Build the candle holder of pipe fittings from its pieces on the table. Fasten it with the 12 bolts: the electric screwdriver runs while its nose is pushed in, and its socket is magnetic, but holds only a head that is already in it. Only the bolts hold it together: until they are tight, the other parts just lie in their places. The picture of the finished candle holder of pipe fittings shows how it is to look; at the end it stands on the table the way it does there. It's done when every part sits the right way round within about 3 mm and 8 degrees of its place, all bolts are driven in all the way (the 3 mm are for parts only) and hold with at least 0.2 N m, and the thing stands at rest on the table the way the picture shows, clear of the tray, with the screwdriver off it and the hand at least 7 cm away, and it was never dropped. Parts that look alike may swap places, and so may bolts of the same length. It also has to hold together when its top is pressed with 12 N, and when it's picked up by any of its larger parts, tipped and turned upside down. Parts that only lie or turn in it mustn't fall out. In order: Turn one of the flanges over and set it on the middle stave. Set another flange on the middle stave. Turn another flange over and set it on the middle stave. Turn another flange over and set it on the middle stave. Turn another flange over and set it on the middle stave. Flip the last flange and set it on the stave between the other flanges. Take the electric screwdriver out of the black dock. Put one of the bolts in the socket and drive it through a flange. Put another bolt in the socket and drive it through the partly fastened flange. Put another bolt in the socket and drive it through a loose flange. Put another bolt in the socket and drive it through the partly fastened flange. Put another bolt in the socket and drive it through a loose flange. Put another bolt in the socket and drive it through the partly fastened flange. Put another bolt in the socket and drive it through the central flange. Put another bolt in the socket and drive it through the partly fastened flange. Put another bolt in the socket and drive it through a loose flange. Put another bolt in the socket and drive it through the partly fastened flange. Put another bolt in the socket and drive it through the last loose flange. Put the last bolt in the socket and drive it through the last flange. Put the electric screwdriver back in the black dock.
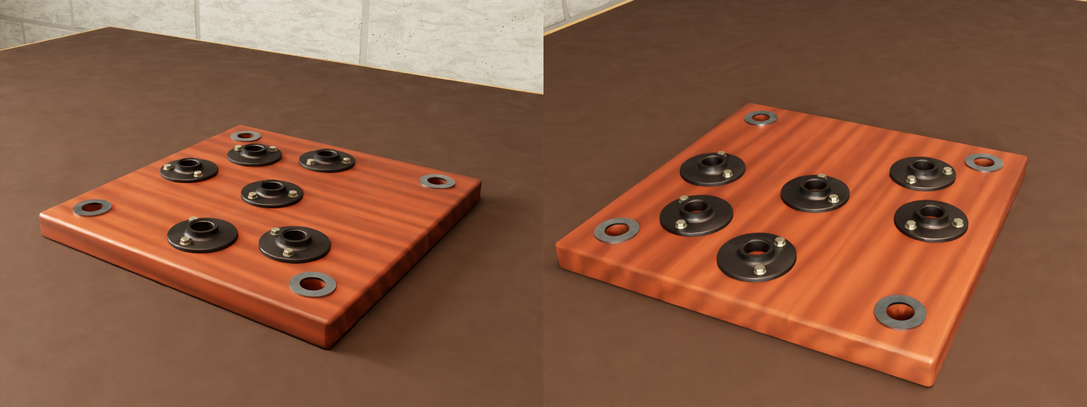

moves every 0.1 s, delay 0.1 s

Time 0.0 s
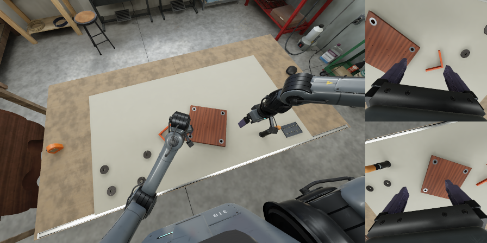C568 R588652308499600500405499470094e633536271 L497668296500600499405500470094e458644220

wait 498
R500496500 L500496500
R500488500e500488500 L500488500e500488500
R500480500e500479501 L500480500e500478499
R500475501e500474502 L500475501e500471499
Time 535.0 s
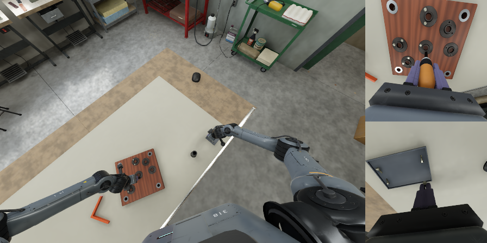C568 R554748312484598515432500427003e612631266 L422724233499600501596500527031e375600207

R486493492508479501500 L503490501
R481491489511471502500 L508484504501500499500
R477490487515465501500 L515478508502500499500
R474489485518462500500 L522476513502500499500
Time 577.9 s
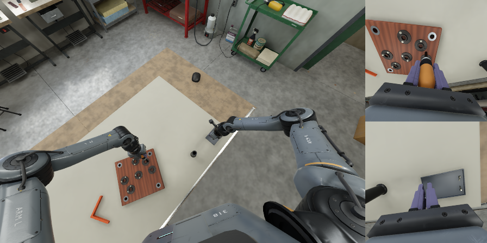C569 R559741313486599507570505571009e609610289 L435715268505597478596501527031e395593246

R536513526488503485500 L496505500499500500500
R531515521490502487500
R525516516492501490500 L500500500500500500500
R518516511494501492500
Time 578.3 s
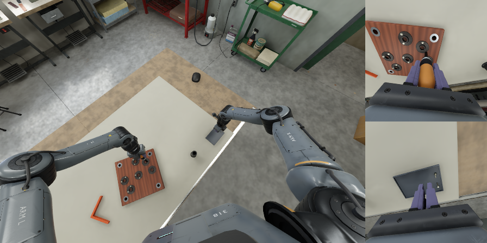C568 R573746323504600492574502568009e594615293 L433717268505597478596501527031e396595246

R512514507496501494500 L500499499
R507510505498500496500
R503506503
R501503502500500499500
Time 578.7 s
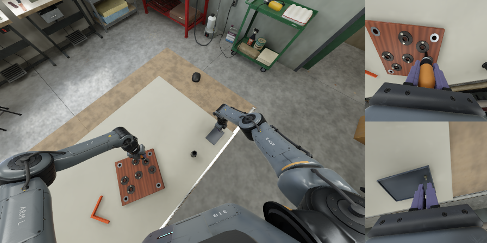C569 R579752327513598485574500567009e576624290 L433717268505597478596501527031e396595246

hold
hold
hold
hold
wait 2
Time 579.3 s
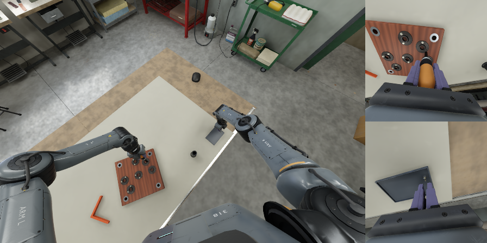C569 R580752327514598485574500567009e573626289 L433717268505597478596501527031e395595246

hold
hold
hold
hold
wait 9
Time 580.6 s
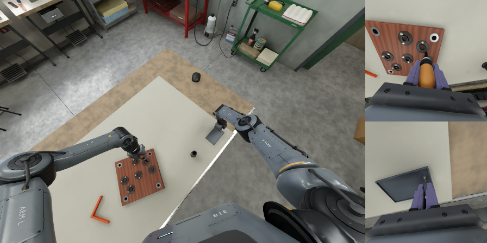C569 R580752327514598485574500567009e573626289 L433717268505597478596501527031e395595246

hold
hold
hold
hold
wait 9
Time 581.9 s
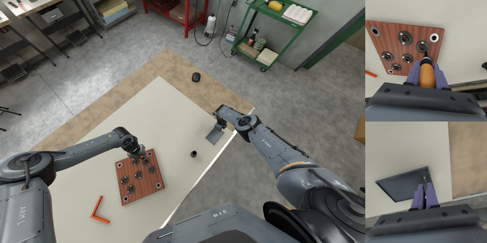C569 R580752327514598485574500567009e573626289 L433717268505597478596501527031e395595246

hold
hold
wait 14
R501503499 L500501500
R502507500e484513489 L500505500
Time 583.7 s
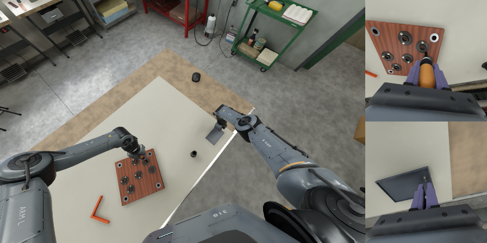C569 R580752327514598485574500567009e573626289 L433717268505597478596501527031e395595246

R500509501 L499507499
R497508502 L499505499
R498506501 L500503501
R500505501 L501503502
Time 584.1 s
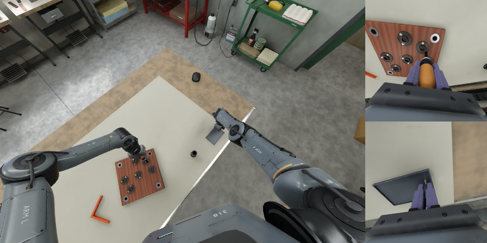C569 R579756327514598485574500567009e566632283 L433720267505597478596501527031e396596246

R500504499 L500502502
Re502498502 L498500502
R499501499 L499500502
L500500501501500500500
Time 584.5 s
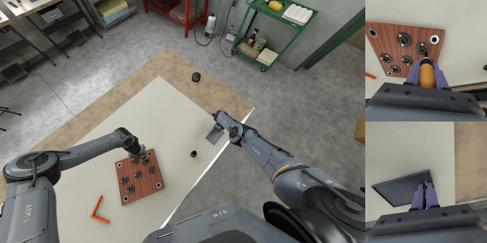C569 R579757327514598485574500567009e567633282 L433721268505597478596501527031e397597247

L501500497504500501500
L501499493507500502500e487502486
L502498491509500502500e483505480
R499502500e498505495 L502498491510500502500
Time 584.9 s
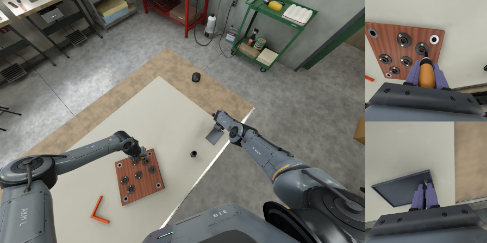C568 R579757327514598485574500567009e567633283 L434721267504598483596501527031e394598244

L502499490510500502500
R499502499e497506493 L502499489510500502500
R500501500 L502499492508500502500
L501499496504500501500
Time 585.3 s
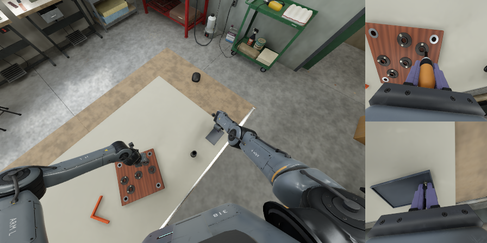C569 R579758327514598485574500567009e566634280 L435720261500600499596500527031e388598236

hold
hold
hold
hold
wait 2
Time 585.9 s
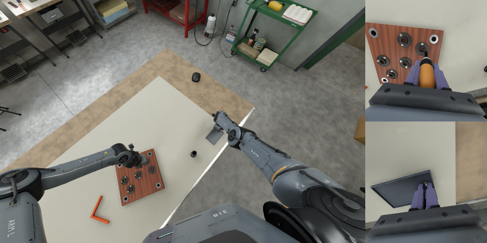C569 R579758327514598485574500567009e565635280 L435720261500600501596500527031e387598235

hold
R500501500500500500491 L500500500
L500502500
L500503500
L500503500
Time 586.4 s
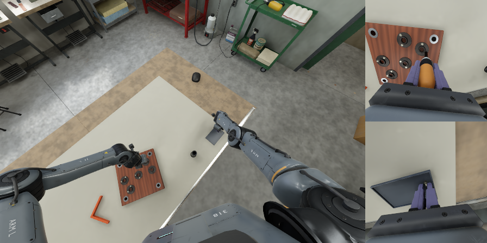C569 R579758327514598485574500567009e566635280 L435721261500600501596500527031e387599235

L500503500
L500504500
L499505500
hold
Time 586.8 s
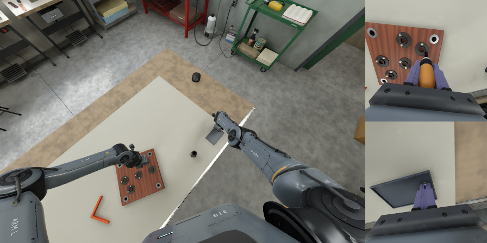C568 R579758327514598485575500567002e566635280 L435722261500600501596500527031e388600235

L499504499
hold
R500500499 L499504500
R500499499e500497503 L499504500
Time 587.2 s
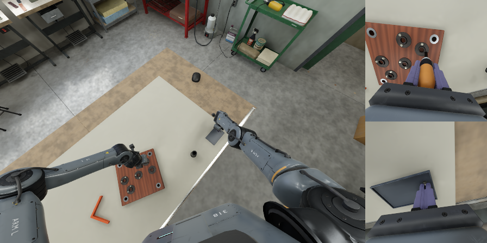C568 R579758327514598485574500567003e566635280 L435723261500600501596500527031e388600235

R502495499e505488513
R502489501 L500504499
R500483502
R499481500 L500505499
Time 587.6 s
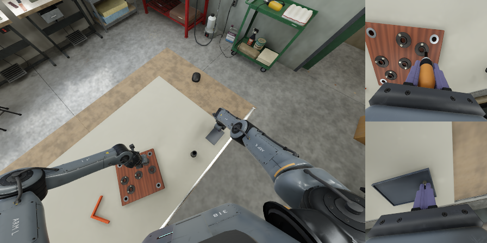C569 R580756327514598485575500567003e568631285 L435723261500600501596500527031e388600235

R499482501
R500488500
R500494499
hold
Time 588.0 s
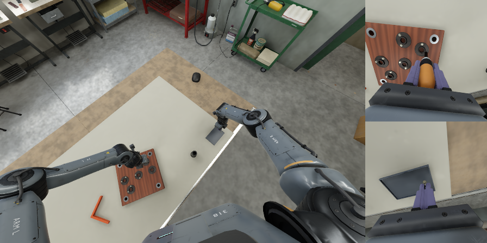C568 R579749327514598485574500567003e579621292 L435723261500600501596500527031e388600235

hold
hold
hold
hold
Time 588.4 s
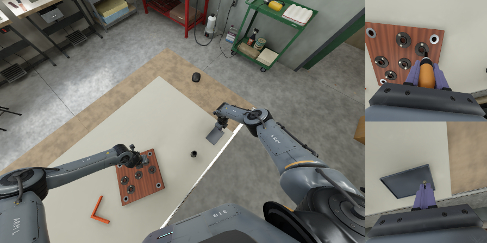C568 R579748327514598485574500567003e580620293 L435723261500600501596500527031e388600235

hold
hold
hold
hold
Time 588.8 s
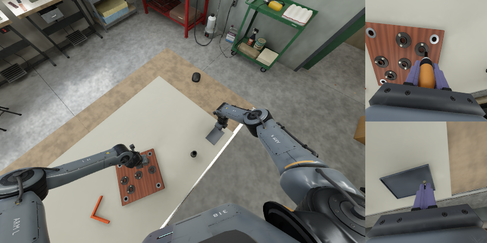C568 R579748327514598485574500567003e580620293 L435724261500600501596500527031e388600235

hold
hold
hold
hold
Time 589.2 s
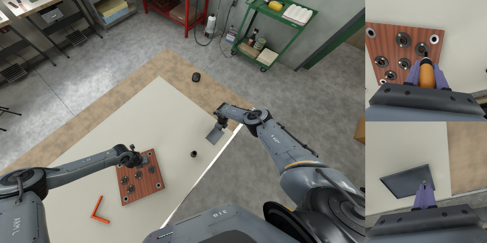C568 R579748327514598485574500567003e580620293 L435724261500600501596500527031e388601235

hold
hold
hold
hold
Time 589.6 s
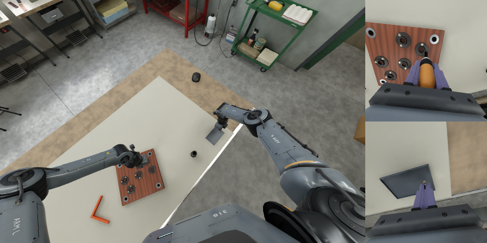C568 R579748327514598485574500567003e580620293 L435724261500600501596500527031e388601235

hold
hold
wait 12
R500499500
R496499497501500502500e512498499 L500500500
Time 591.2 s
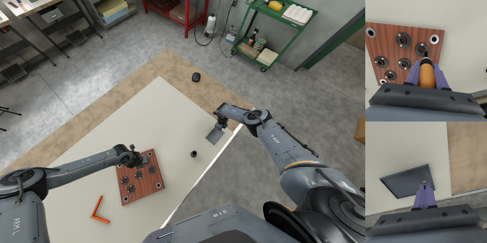C568 R579748327514598485574500567003e580620293 L435724261500600501596500527031e388601235

R490498494503499504500 L500497500
R481496488506499507500 L503491500501500500500
R471493484508499511500 L508482501
R463491480510498514500 L517474503502500499500
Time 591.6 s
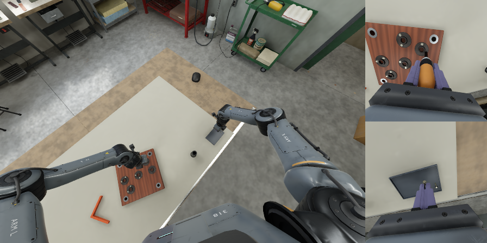C569 R574747324508599490574501567003e589617293 L435722261499600502596500527031e388600235

R457491477512497515500 L524472503502500499500
R455491474513497516500 L533470505503500498500
R456490474513498516500 L539468507504500498500
R458490475513498516500 L540466508504500498500
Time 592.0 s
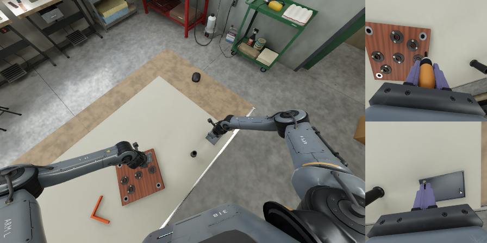C569 R554742313483598510570505571003e606613289 L448708263502600506596496527031e388596237

R458491475513497516500 L540467507503500498500
R457492474514497516500 L540472507503500498500
R457491474514498515500 L543477508504500498500e526497526
R457491474514498515500 L547484508505500498500
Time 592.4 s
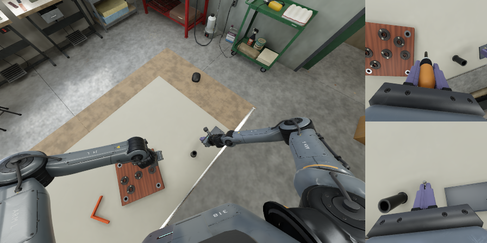C568 R535738302461588527567506574003e612617282 L466695266505599512596492527031e395594246

R457491474515497515500 L548490508505500498500
R458492473515498515500e481529484 L544496506504500498500
R457493473515498515500 L536499505503500498500
R455494474515498515500 L525499504502500498500
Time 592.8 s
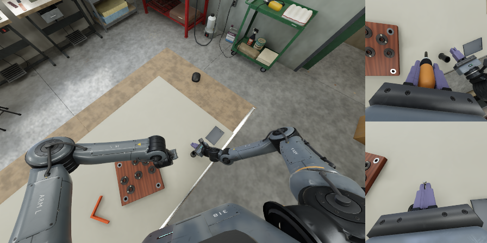C569 R517733290442570543563505577003e607627276 L486691269508598518596488526031e410596257

R457496474515498515500 L515499503
R463496476514498513500 L506500501501500500500
R471496479511499510500
R479497485507500507500
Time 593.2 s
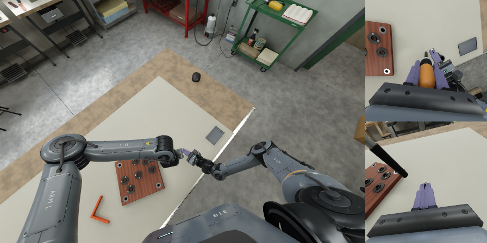C569 R500731280429546554561501579003e594641264 L492691270509598520595486526031e416598259

R487499491505500504500 L500499500
R495500496
R499500499
R500500501
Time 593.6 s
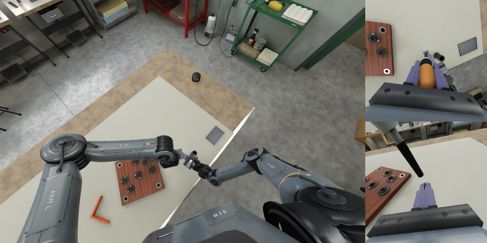C569 R495730276427539556561500579003e588646258 L492691270509598520595486526031e416598259

hold
hold
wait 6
R500500500500500501500
hold
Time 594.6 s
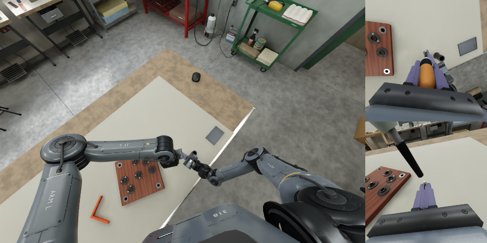C569 R495730276427539556561500579003e588646258 L492691270509598520596486526031e416598259

hold
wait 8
L500500500
L499504500
L498508500
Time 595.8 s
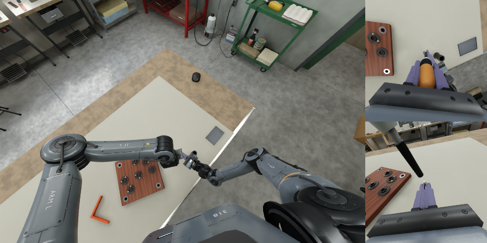C569 R495730276427539556561500579003e588646258 L492691270509598520596486526031e416598259

L499508501
L500507502
L501505502
L501503501
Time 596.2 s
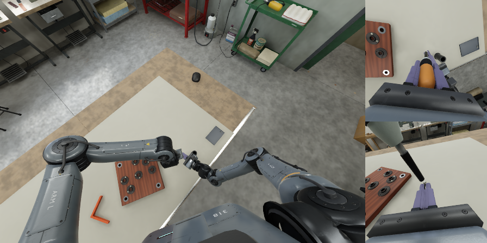C569 R495730276427539556561500579003e588646258 L492695270509598520596486526031e416600259

L500503501
L500502501500499500500
L500501501500497499500
R500499500 L501500502499494499500e501499501
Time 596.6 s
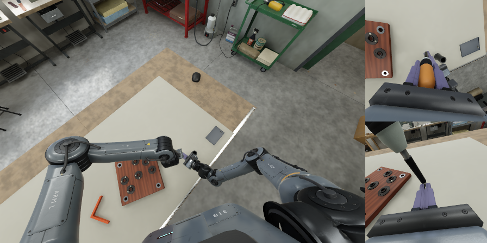C569 R495730276427539556561500579003e588646258 L492696271509598520595486527031e416601258

L501500503498491499500
L502499504497488499500
L503500505495484500500
L504500507493482501500
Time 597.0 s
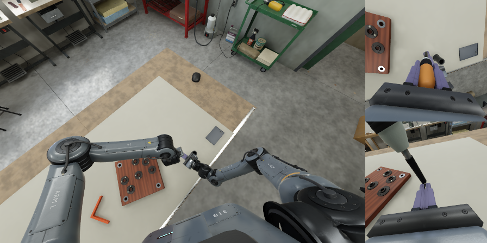C568 R495730277427539556561500579003e588646258 L493696272508598518591485540031e417601258

L504499509492479501500
L503499508492477501500e517494509
L503500507493475502500e519488512
L503500507494472502500e518488511
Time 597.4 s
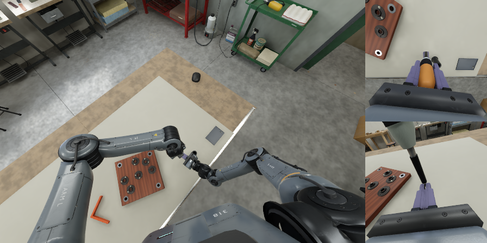C568 R495730276427539556561500579003e588646257 L494696275502600506574494567031e424601262

L502500504497471501500e511492506
L501499501500470500500e505493504
L500500500501470500500
L500500500500470500500
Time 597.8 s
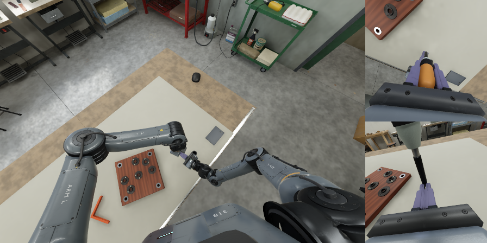C568 R495730277427539556561500579003e588646258 L495696277499600501543499590031e429598265

L501500500500469500500e501499501
L500500500500469500500e502495502
L500500501500470500500
L500500501500470500500e498504498
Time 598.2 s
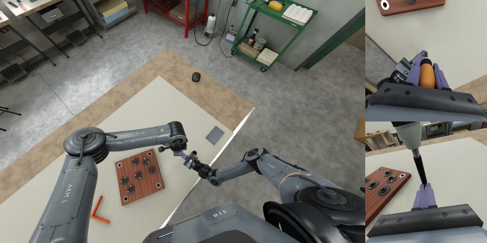C569 R495730276427539556561500579003e588646258 L495696277499600500491499600031e430598265

L500501500500473500500e500497502
L500500500500479500500
L500500500501488500500e500498500
L500500500
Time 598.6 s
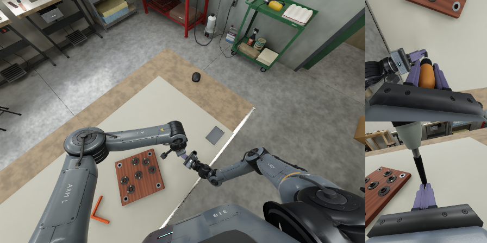C569 R495730276427539556561500579003e588646258 L495696277499600500453499588031e430598265

hold
hold
L500500500
hold
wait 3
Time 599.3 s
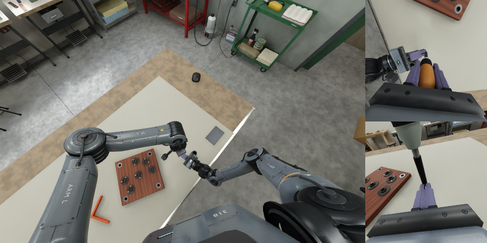C569 R495731276427539556561500579003e588646258 L495697277499600500450499587031e430598265

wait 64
R500500500500500500514
R500500500500500500507
hold
hold
hold
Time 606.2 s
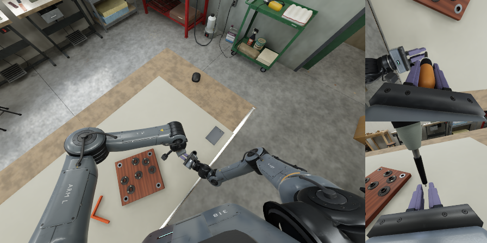C569 R495730276427539556561500579017e588646258 L495697277499600501450499587031e430598265

hold
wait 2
R501500499 L500498500
R503500498 L500497500499500500500
R507500497499500500500 L498496500
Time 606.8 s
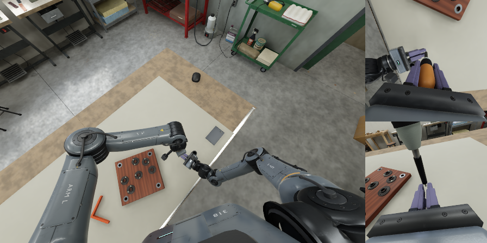C569 R495731276427539556561500579009e588646257 L495697277499600501450499587031e430598265

R513500497496502502500 L493496498
R520499500490505504500 L484498495498500499500
R525497506481509506500e526487512 L475502491497500499500
R530497515474513508500 L467506488496500499500
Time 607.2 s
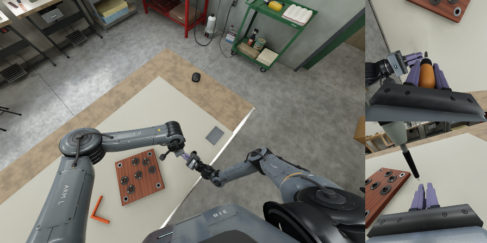C568 R500731275427540556563505578009e593645258 L493696276499600499450500587031e426597264

R534497521469517511500 L461510486495500499500
R536499523467521512500 L458512484495500499500e465499482
R536500524466523511500 L456512484495500499500
R536502525466524511500 L456512486495500499500
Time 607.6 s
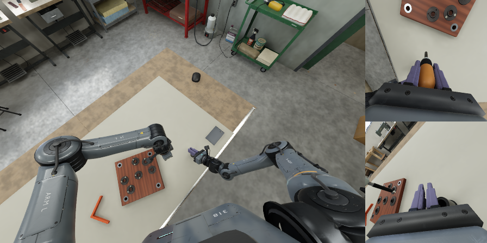C568 R514729282433553552574543552009e608635263 L477699270501600493450507586031e411597257

R537505524468526510500 L456513486494500499500
R537507522468528509500 L456514485494500499500
R536508522469529508500e517481506 L456515485495500499500e476497479
R535509523471530507500 L461515488496500499500
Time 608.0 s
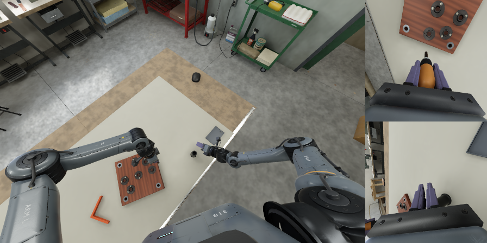C568 R532731294444570544572568485009e620625265 L455706262503599483450516585031e398598247

R536511524472532506500 L467516490497500499500
R536512523473533506500 L475517490497500500500
R536512524474535505500 L482517493498500500500
R537511525475535503500 L488513496
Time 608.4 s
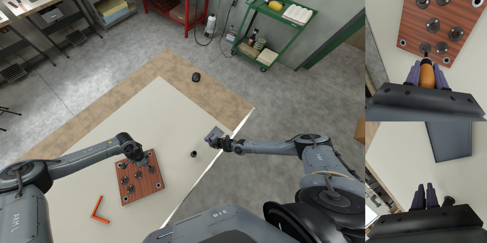C569 R548736304455582536544555429009e625619267 L440713257504597478451521584031e391598240

R536510524477536502500 L492508498499500500500
R536510524479537502500 L495504499
R535512523480537501500e491502508
R533513521482535499500
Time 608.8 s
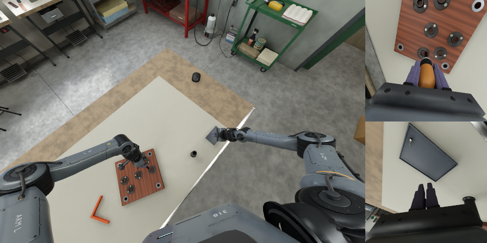C568 R562740313467590527501529404009e624618268 L436718256504597477451522584031e391600239

R530515519486532498500
R526517514489527498500 L500500500
R520517510491521498500
R513513508494515499500
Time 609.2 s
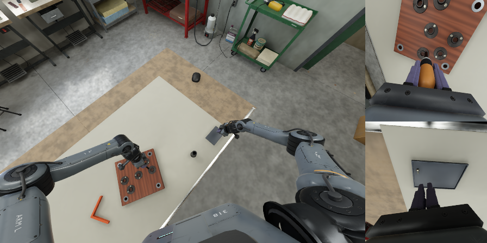C568 R577748323480597517448504414009e618622271 L436718256504597477451522584031e391600239

R508509505497509499500
R505505502499505499500
R502502501 L500499500
hold
